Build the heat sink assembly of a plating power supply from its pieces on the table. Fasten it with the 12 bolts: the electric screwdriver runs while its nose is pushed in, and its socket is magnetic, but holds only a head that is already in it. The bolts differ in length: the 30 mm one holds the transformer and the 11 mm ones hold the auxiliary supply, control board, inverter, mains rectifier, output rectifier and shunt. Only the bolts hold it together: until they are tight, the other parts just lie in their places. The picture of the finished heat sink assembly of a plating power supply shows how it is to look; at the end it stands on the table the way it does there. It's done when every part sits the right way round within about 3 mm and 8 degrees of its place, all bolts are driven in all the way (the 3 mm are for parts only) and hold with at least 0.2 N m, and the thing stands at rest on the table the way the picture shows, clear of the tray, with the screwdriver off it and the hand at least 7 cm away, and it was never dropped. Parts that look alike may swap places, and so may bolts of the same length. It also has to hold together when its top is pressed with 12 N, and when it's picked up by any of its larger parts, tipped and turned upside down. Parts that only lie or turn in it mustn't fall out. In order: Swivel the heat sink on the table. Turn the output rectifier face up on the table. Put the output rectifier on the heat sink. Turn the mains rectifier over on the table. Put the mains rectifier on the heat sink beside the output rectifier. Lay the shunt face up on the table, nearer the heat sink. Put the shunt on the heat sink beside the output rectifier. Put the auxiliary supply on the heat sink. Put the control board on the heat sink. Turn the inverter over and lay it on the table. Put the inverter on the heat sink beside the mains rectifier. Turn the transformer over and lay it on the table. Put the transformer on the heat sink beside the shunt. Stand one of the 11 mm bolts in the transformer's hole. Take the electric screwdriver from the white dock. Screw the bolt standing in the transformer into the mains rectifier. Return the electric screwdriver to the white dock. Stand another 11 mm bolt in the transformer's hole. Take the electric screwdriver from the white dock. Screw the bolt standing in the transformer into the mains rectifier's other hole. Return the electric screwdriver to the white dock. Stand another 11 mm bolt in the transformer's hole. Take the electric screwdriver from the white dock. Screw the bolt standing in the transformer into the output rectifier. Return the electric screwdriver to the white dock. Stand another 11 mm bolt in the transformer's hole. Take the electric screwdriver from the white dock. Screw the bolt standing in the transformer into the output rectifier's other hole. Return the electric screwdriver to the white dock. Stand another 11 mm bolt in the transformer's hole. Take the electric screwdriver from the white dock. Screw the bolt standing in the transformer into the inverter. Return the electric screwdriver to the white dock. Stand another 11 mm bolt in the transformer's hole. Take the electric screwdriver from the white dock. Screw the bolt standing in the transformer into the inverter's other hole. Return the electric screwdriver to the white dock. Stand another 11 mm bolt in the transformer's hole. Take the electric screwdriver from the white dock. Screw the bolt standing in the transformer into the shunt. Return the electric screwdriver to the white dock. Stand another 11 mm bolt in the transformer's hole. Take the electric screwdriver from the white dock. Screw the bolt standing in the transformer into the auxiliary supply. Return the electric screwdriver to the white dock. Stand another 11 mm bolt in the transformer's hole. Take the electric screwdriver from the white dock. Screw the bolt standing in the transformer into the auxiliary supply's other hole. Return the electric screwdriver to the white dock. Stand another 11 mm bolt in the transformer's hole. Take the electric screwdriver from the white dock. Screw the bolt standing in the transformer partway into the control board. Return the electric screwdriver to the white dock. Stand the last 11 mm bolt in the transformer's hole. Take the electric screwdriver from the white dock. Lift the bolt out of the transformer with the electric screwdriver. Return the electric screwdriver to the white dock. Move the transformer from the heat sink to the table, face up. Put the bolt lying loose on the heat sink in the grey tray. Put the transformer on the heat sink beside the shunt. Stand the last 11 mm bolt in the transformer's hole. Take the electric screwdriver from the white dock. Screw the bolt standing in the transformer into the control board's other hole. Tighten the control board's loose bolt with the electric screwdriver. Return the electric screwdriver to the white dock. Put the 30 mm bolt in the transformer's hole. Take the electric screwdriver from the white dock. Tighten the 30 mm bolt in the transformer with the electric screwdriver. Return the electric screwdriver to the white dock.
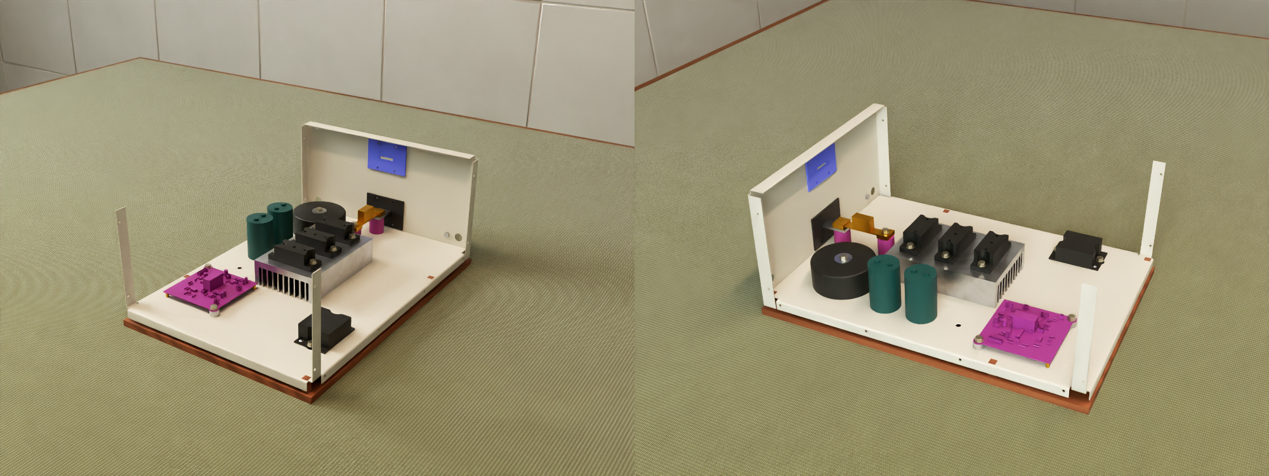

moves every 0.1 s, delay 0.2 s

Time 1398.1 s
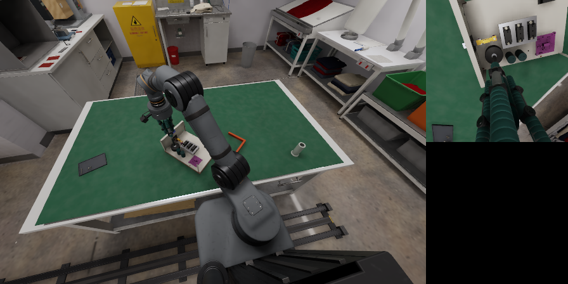C553 R442649382501600500600499495030e481559342

R524473500
R534476499
R542485500
R547493500
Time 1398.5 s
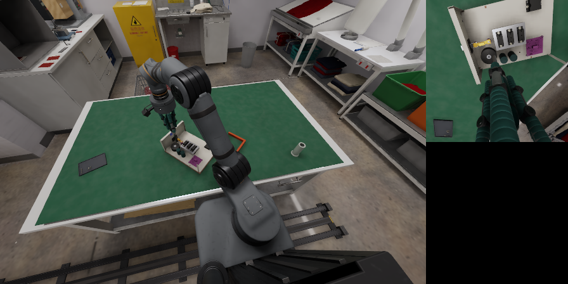C553 R450638382501600500600499495030e487554340

R550498499
R551499499
R550500498
R548503498
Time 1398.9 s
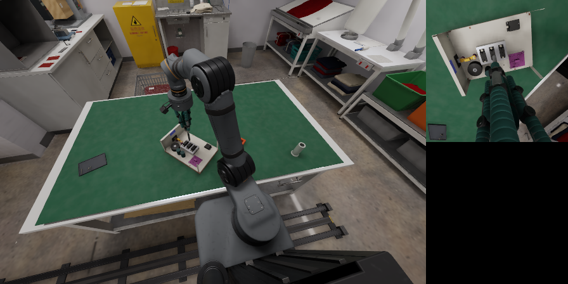C553 R470636382500600500600500495030e502547336

R543512499
R537520499
R527525499
R518525500
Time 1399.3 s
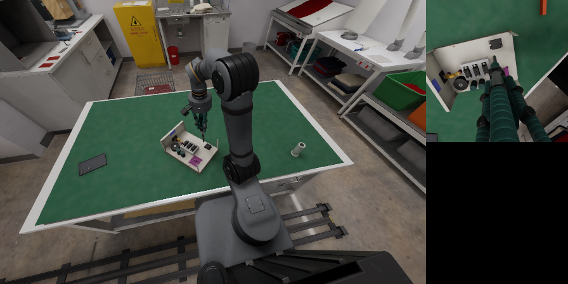C553 R490640381500600500600500495030e514543333

R509519500
R504511499
R501504499
hold
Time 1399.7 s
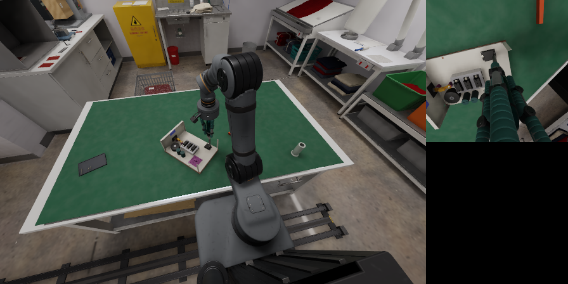C553 R497649381501600500600499495030e517544336

hold
hold
hold
hold
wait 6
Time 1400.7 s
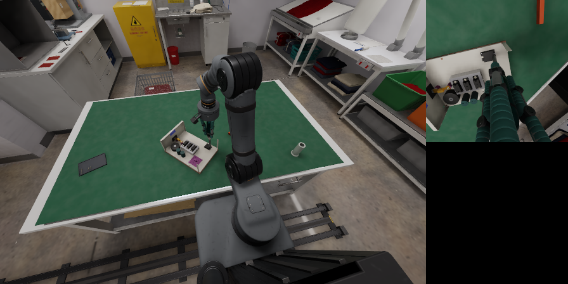C553 R497650381501600500600499495030e517544336

hold
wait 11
R501500500
R502501500
R502502500
